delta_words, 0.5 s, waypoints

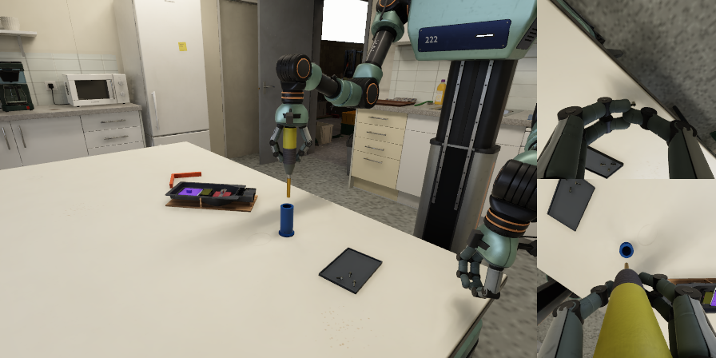R 61 232 809, -2 100 -3, -99 -1 10, 27, tips 0 -22 146, 12 24 146, -12 21 146. L 403 410 474, -8 99 10, -19 8 -98, 0, tips 0 4 129, 12 -3 130, -12 -2 129. Base. Camera 1221, 0 35 94, 100 0 0

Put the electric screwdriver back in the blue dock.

R left 5 down 8 near 26 tipaway 0 close 15t500525489i500478492m500485495 L right 0 tipaway 0 open 1t500495497i500504498m500504498 B500500500
